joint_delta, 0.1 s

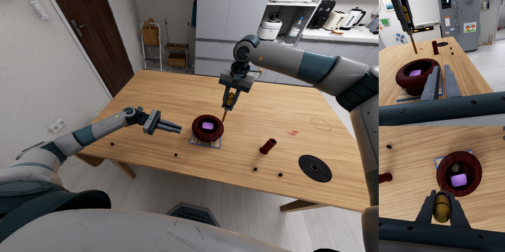R joints 92 24 -87 93 -88 93 -91, 630 -76 1004, 0 1 -100, 35 94 1, 29. L joints 28 55 -45 103 -45 54 -86, 508 150 910, 0 -98 -20, -100 0 -1, 14. Torso joints 713. Base. Camera 130 17 1432, 61 13 -78, 20 -98 0

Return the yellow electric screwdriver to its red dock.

R500581505563508509483490 L500500500500500500499500 B500500500
